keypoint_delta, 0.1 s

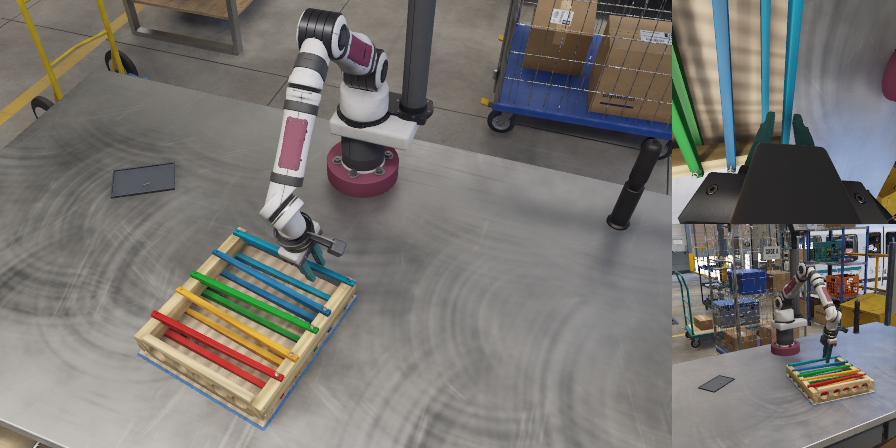R -61 917 742, 17 95 26, 50 -31 81, 26. Camera 1741, -2 73 68, 100 2 0

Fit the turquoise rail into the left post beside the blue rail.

R514495525468501447474521458
